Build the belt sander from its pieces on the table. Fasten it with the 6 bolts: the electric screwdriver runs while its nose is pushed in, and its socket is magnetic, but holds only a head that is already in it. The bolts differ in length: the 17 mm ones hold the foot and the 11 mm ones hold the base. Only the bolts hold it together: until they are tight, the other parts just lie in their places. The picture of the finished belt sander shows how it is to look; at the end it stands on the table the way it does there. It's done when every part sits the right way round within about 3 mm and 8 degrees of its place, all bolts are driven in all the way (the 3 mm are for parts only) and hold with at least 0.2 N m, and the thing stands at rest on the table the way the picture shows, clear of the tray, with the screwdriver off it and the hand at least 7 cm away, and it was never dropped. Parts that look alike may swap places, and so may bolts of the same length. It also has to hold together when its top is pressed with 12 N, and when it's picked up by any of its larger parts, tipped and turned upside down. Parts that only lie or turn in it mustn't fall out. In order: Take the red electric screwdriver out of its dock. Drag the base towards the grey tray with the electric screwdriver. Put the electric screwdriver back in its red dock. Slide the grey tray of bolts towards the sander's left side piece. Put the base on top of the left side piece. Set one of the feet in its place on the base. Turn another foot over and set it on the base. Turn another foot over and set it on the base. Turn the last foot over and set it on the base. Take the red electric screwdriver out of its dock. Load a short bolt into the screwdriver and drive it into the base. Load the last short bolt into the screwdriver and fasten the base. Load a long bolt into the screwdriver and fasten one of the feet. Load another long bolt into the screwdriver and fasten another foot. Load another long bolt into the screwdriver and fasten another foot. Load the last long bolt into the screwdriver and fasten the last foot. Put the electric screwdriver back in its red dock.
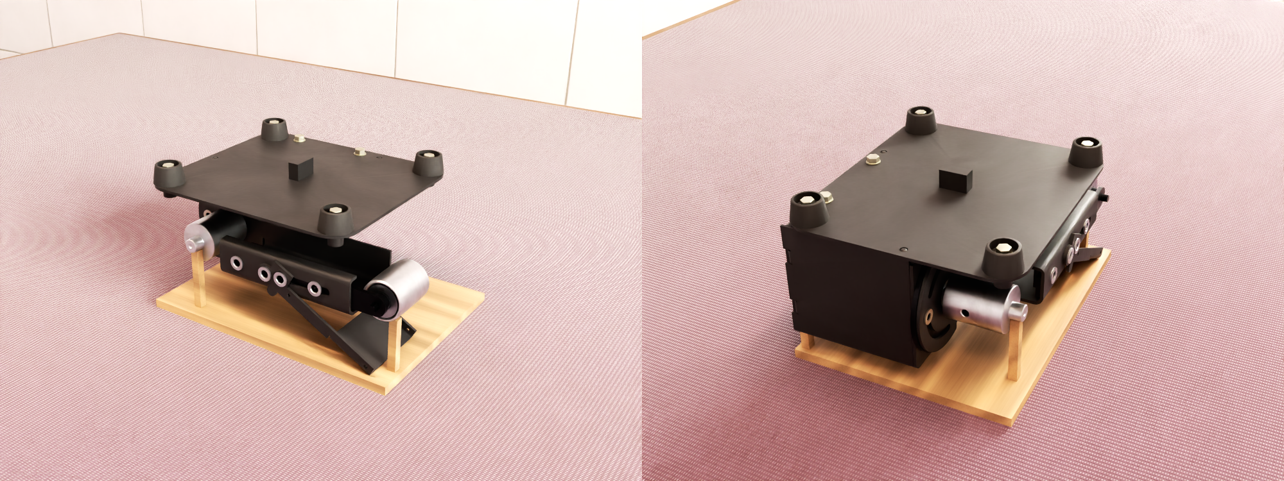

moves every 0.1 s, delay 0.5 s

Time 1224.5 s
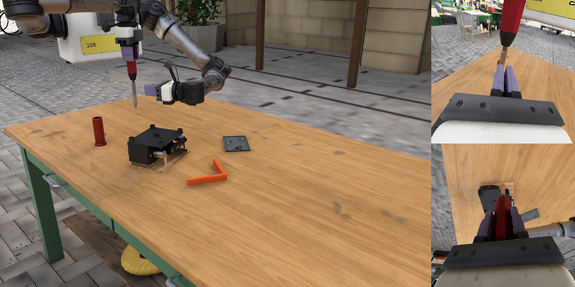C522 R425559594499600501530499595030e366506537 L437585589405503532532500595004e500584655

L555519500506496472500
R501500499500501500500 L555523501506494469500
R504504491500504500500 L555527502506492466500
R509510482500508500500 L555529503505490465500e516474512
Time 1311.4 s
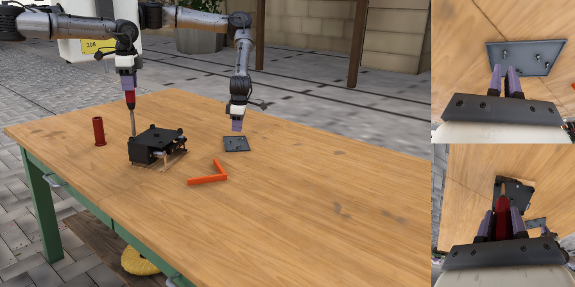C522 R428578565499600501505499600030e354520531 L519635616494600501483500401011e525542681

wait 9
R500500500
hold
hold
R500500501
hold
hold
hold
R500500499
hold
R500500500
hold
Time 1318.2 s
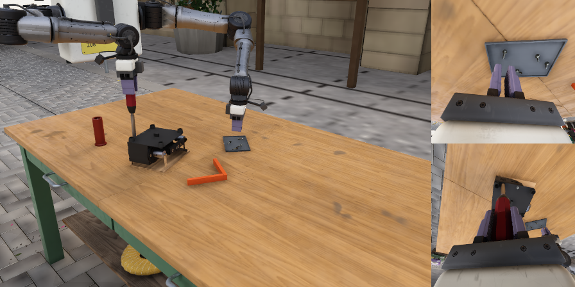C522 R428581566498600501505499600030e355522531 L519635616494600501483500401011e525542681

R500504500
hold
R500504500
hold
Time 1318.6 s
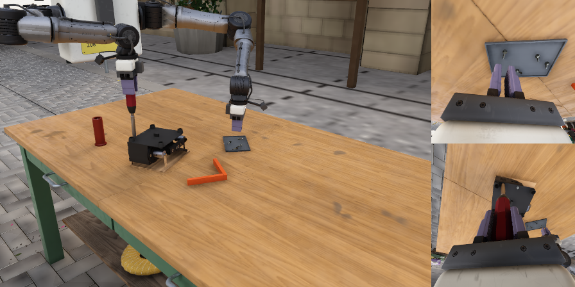C522 R428581566498600501505499600030e355522531 L519635616494600501483500401011e525542681

R500504500
hold
R500504500500501499500
hold
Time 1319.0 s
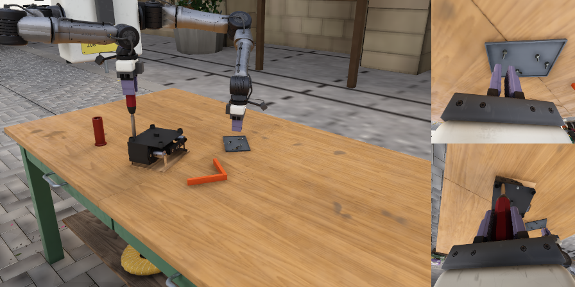C522 R428581566498600501505499600030e355523531 L519635616494600501483500401011e525542681

hold
R500504500
hold
hold
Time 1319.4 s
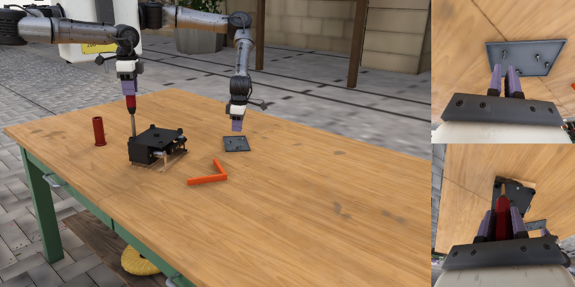C522 R428581566498600501505499600030e355523531 L519635616494600501483500401011e525542681

hold
hold
R501504500
hold
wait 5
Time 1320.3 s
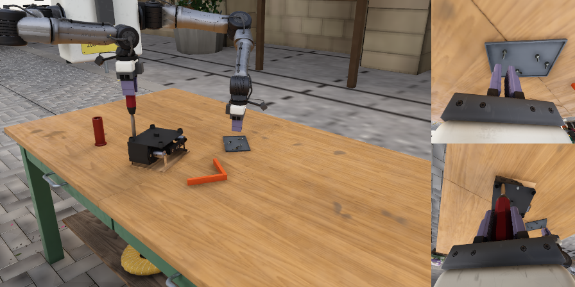C522 R428582565498600502505498600030e355523531 L519635616494600501483500401011e525542681

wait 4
R500503500
R500502500
R501500500
R501497500
R501494499
R501489499
R501483499
R500483499
R499488500
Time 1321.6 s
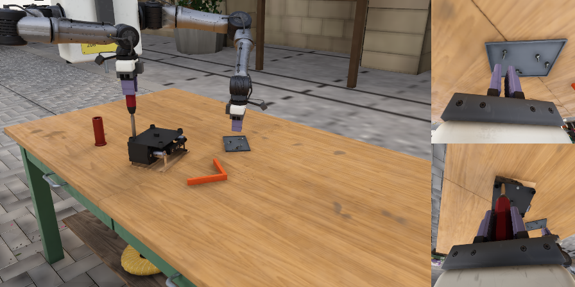C522 R428581565498600502505499600030e355522531 L519635616494600501483500401011e525542681

hold
hold
R501499500
hold
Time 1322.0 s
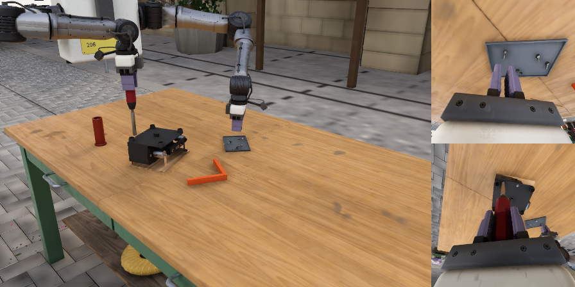C522 R428576565499600501506499600030e354520531 L520635616494600501483500401011e525541681

R500499500
hold
hold
hold
hold
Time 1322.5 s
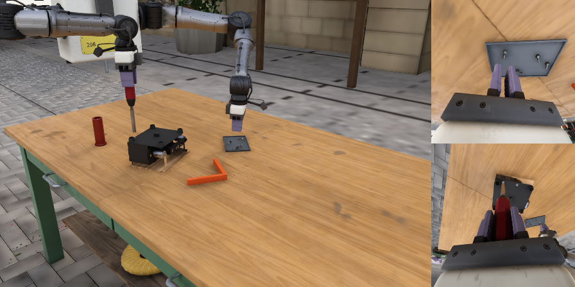C522 R428574565499600501506499600030e354519531 L519635616494600501483500401011e525541681

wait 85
L500502500
L500506500
L500512500
L500517499
L500517499
L500514500
L501509500
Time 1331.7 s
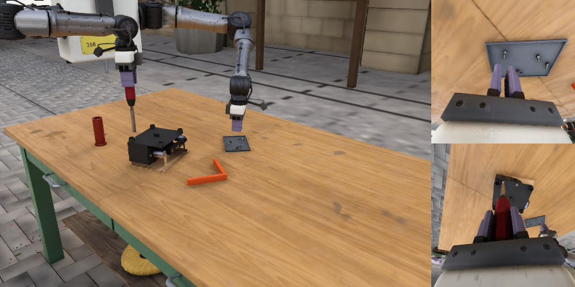C522 R428574565499600501506499600030e354519531 L519636616494600501483500401011e525542681

L501505500
L501503499
hold
L500501500
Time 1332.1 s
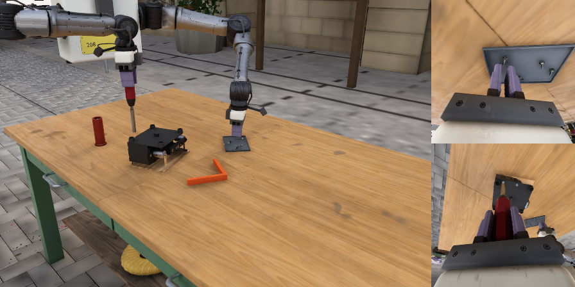C522 R428574565499600501506499600030e354519531 L519642616494600501483500401011e524546679

hold
hold
L500500500
hold
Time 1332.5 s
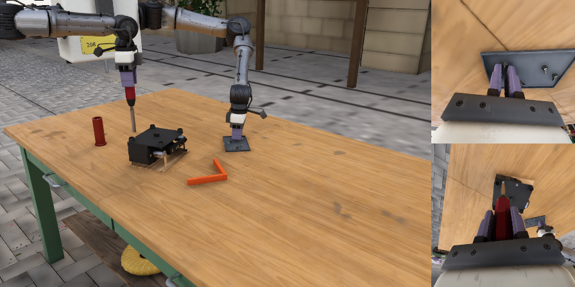C522 R428574565499600501506499600030e354519531 L520644616494600501483500401011e524547678

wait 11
L500501500
hold
hold
L500500500
hold
hold
hold
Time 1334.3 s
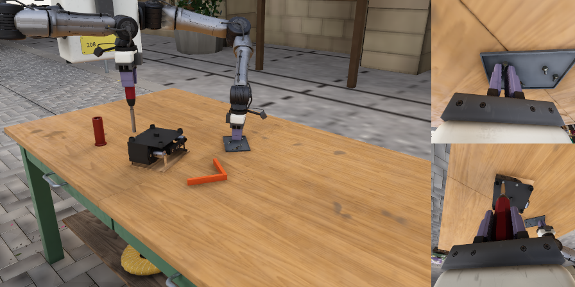C522 R428574565499600501506499600030e354519531 L520645616494600501483500401011e524547678

hold
L500500500500500500489
hold
hold
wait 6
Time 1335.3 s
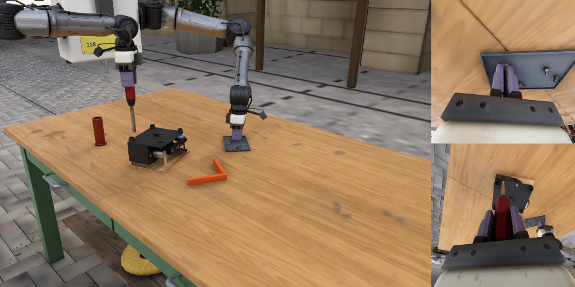C522 R428574565499600501506499600030e354519531 L519645616494600501483500401003e524547678

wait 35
R501495493 L500496500
R503490484 L500491500
R505481470 L499481498499501500500
R507474459e493487501 L497471496497502499500
R512469455 L490464491493506498500e504480513
R516467458 L481461484488510497500
R523465465 L472462477484514495500
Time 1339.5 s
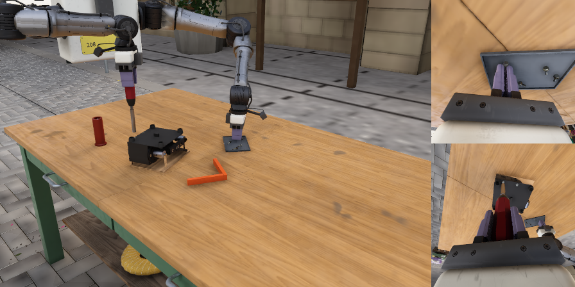C522 R428573564499600501505499600030e353519531 L519644616494600501483500401003e524546679

R529465471 L465468472481516492500
R536464483499500499500 L461473468478518490500
R543465493 L460475465476519488500
R547471504 L460479463476520485500
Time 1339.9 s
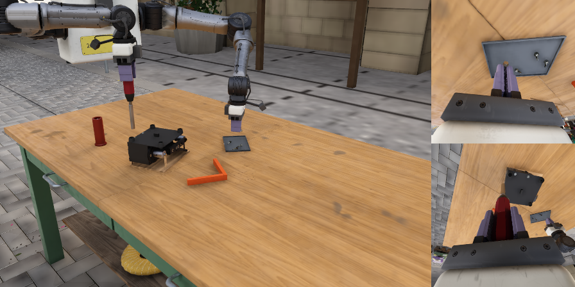C522 R432563548499600502506498600030e353513531 L517632614496600494477493403003e526539684

R548478512 L461481462475520483500
R538490514 L460483460476519481500e495519475
R524500512e524497513 L460483458476517479500
R511506507 L459484456476515477500
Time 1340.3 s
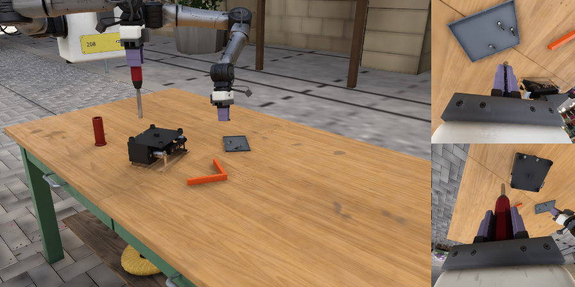C522 R444549538499600501505499600030e366508536 L502619602503594467453472416003e526538684

R504505503 L459483456477514476500
R501506501 L462485456479511476500
R500503501 L465485455480509477500
R500501501 L471488452482507478500
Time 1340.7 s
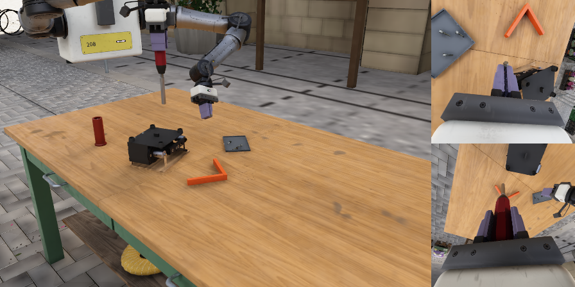C522 R461542542500600501505499600030e381506543 L487611586512576436425464444003e524545674

L476490450485505480500e474512454
L486493455489503485500
L495495464493501491500
L502498477497501495500
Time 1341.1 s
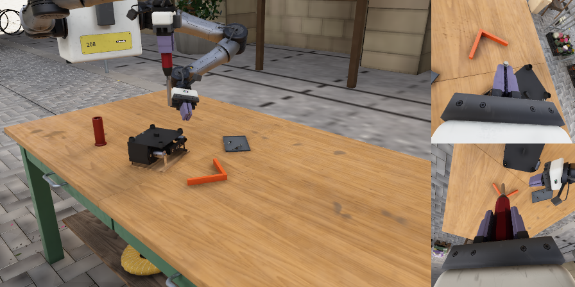C522 R463544543500600501506499600030e382506544 L471605568519547414407479469003e517556657

L504500488499500498500
L503501495
L502500497
L501500498
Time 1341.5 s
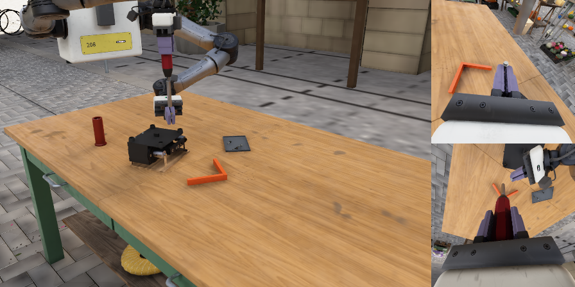C522 R463545543500600501505499600030e382506544 L462601549522525406403498477003e508559642

hold
hold
hold
hold
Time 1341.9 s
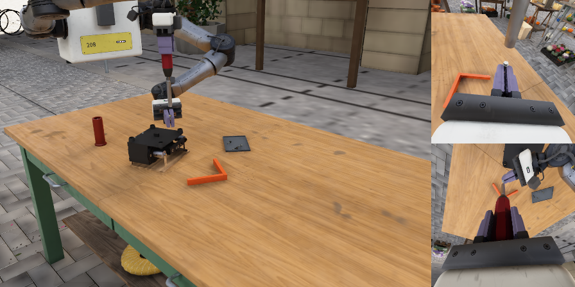C522 R463545543500600501505499600030e382506544 L463600544522522405403500477003e506559640

hold
hold
hold
hold
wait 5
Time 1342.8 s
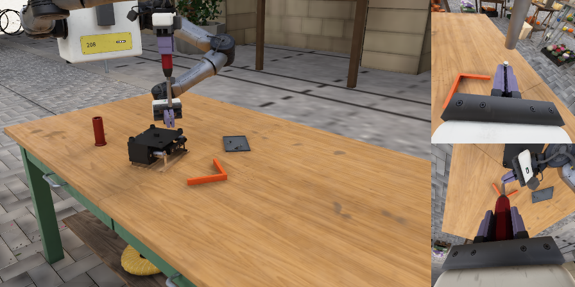C522 R463545543500600501505499600030e382507544 L463600543522522405403500477003e506559640

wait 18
R500501500
R499504500
R499509499
R499511498
R500510499
R500507500
R500504500
hold
R500500499
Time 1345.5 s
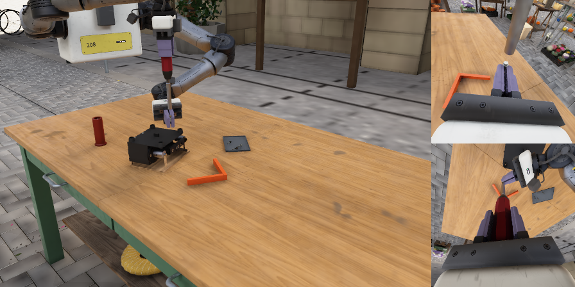C522 R463548543500600501505499600030e381508543 L463600543522522405403500477003e506559640

R500500500
R500501500
hold
R500500500
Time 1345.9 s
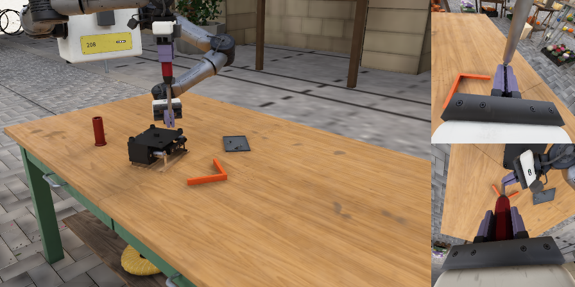C522 R463551543500600501505499600030e381510542 L463600543522522405403500477003e506559640

hold
hold
hold
hold
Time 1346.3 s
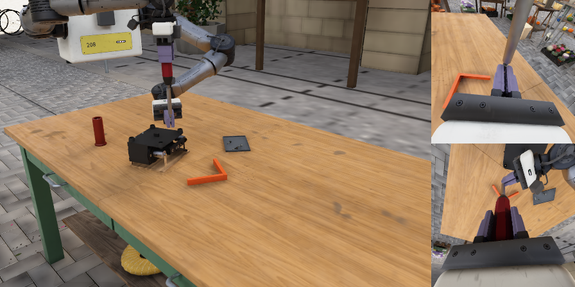C522 R463551543500600501505499600030e381510542 L463600543522522405403500477003e506559640

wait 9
R500500500
hold
R500500500
R500500500
hold
R501500499
R501500499
R500501500
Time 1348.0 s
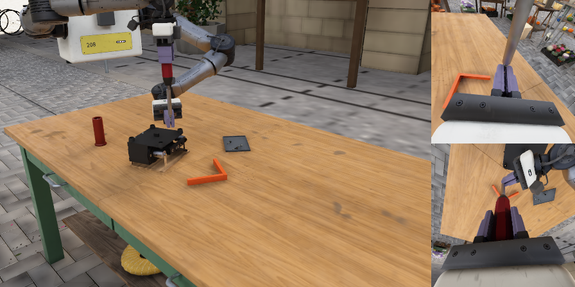C522 R463552543500600501505499600030e381510542 L463600543522522405403500477003e506559640

R500501500
hold
hold
hold
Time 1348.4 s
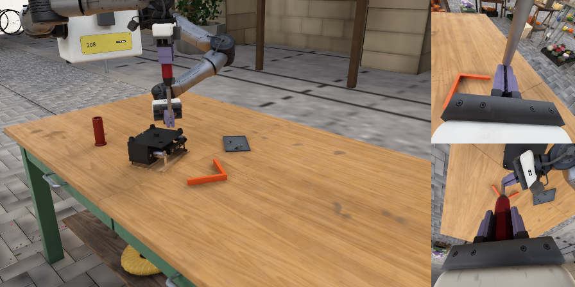C522 R463552543500600501505499600030e381511542 L463600543522522405403500477003e506559640

hold
hold
hold
hold
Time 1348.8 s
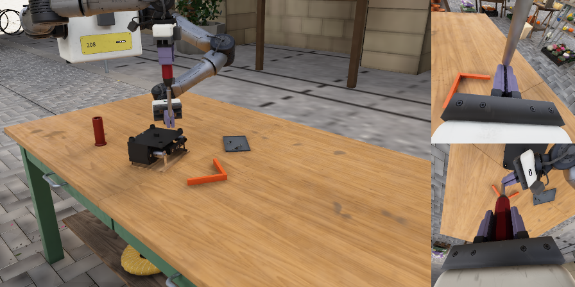C522 R463552543500600501505499600030e381511542 L463601544522523405403500477003e506559640

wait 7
R500501500500496500500
R500501500500490500500
R500501500500482500500e500499500
R500501500500474500500
R500501500500468500500
R500501500500466500500
R500500500500466500500
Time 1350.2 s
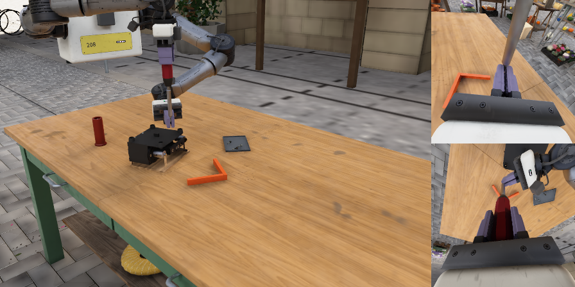C522 R463552543500600501502499600030e381511542 L463601543522523405403500477003e506559640

R500500501500466500500e500501500
R500500500500465500500
R500499500500465500500
R500499499500466500500
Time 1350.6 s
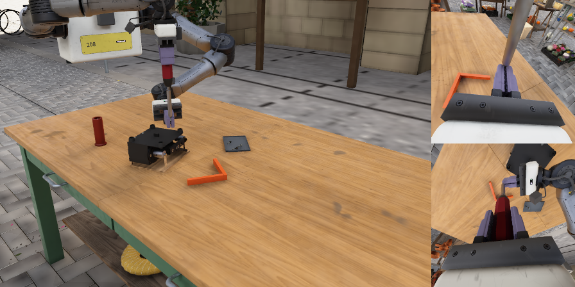C522 R463552543500600500464499593030e381512542 L463601543522523405403500477002e506559640

R499499500500466500500e500500500
R499499500500466500500
R499498500500466501500
R500498499500468501500
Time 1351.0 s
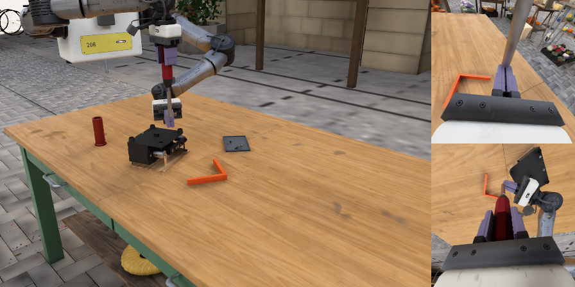C522 R462553543499600500424499565030e382513542 L463600543522522405403500477000e506559640

R500499499500473501500
R499499500500481501500
R499499500
hold
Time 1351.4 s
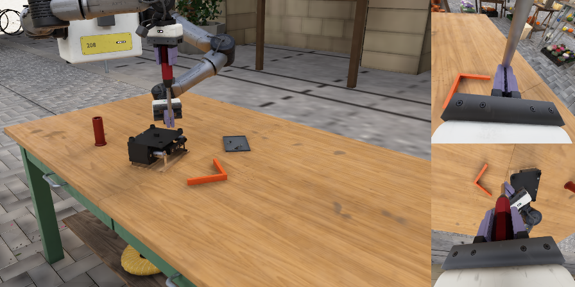C522 R462553543500600500402500522030e381514542 L463600543522522405403500477002e507559640

R500499499500500501500
hold
hold
hold
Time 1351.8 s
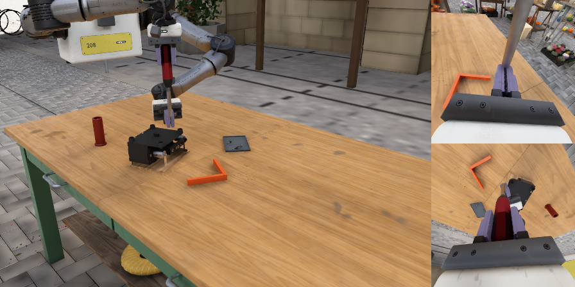C522 R462553543500600500401500488030e381515542 L463600543522522405403500477002e507559640

hold
hold
hold
hold
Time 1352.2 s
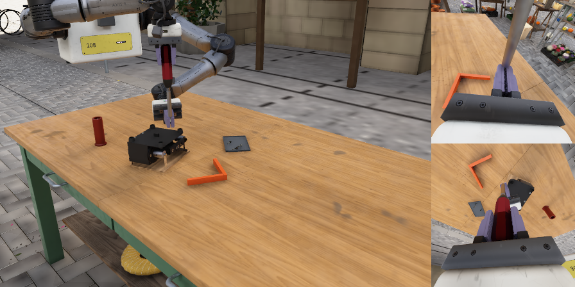C522 R462553542500600501401500488030e381515542 L463600543522522405403500477002e507559640

hold
hold
hold
hold
L501500500500500500514
L501500500500500500506
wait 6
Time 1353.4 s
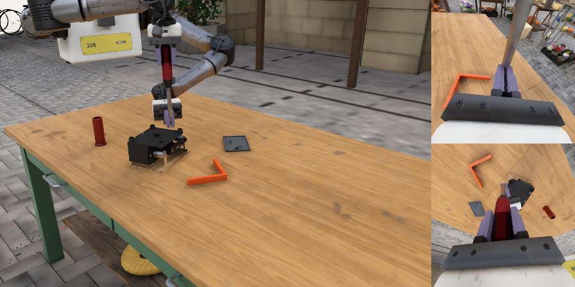C522 R462553542500600501401500488030e381515542 L463600543522522405403500477005e507559640

hold
hold
hold
hold
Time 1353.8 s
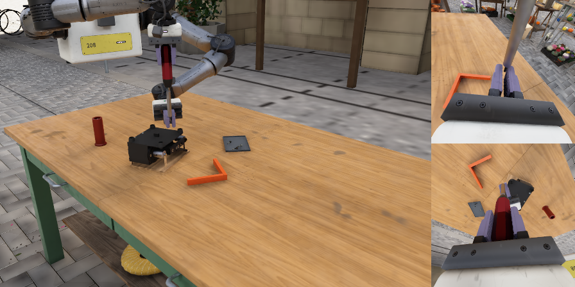C522 R462553542499600500401500488030e382515542 L463601544522522405403500477008e507559640

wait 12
R500498500
R500496500
R500494500e500493501
R500491500
R500489500
R500487500
R499486501
R495485503499499500500 L500500500
R487487507500497500500 L499500502
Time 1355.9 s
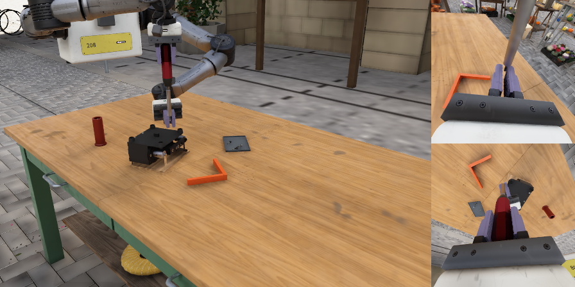C522 R462552543499600500401500488030e382513542 L463600544522522405403500477008e506559640

R473492514500495500500 L497501508
R461501519500493500500e463499483 L496503514
R453511522500491500500 L495504521501500502500
R452521522501490500500 L497504527502499506503
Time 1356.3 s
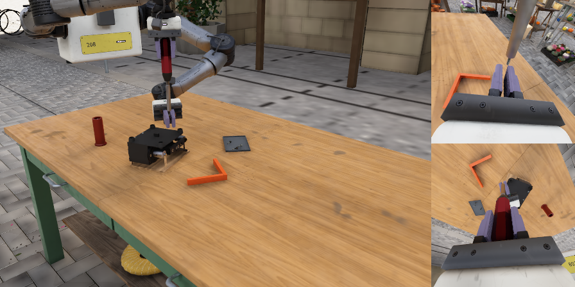C522 R462547543499600500401499488030e381511542 L463601544522522405403500477007e506559640

R455529522501490501500 L503507534504497515500
R459534521500491501500e466516489 L509509539506496524500e518502535
R465537518500492501500 L518511540508494531500
R472536513501493500500 L524511536510491535500
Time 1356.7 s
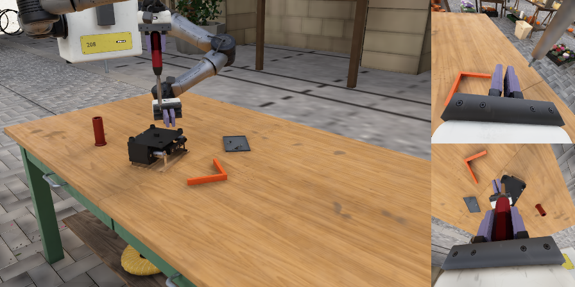C522 R450545549500600499402500480030e368510536 L462601548522522405403500478007e508560643

R483528507 L527511531512488536500
R493519503500498500500 L526512527512487536500
R499510501 L526511524513485534500
R500506501 L527511524514483533500
